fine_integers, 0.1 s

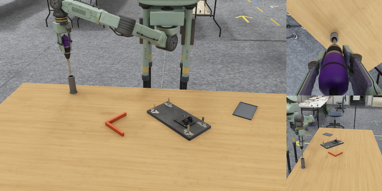R 448 -553 284, 0 1 -100, 71 -71 -1, 36. Base. Camera 1823 19 788, -86 -9 -50, -10 100 -1
44807,-55266,28373,-28965,-11971,-29,3588,0,0,0

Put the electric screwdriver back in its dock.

44712,-55299,28173,-28968,-11972,-35,1971,0,0,0
